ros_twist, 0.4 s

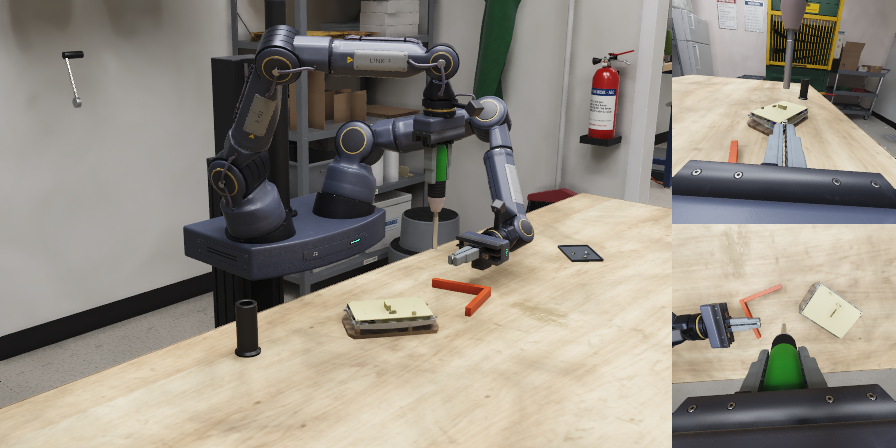R 516 -64 278, -1 0 -100, 1 -100 0, 35. L 516 9 83, -1 -100 -3, -100 1 -1, 3. Base. Camera 1480 -1347 644, -67 69 -28, 72 70 0

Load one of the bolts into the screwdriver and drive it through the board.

right_twist: {linear: {x: 0.000, y: 0.059, z: -0.030}, angular: {x: 0.00, y: 0.00, z: 0.00}}
right_gripper: {position: 0.000}
left_twist: {linear: {x: -0.001, y: -0.077, z: 0.002}, angular: {x: -0.06, y: 0.03, z: 0.03}}
left_gripper: {position: 0.005}
cmd_vel: {linear: {x: 0.000, y: 0.000}, angular: {z: 0.000}}
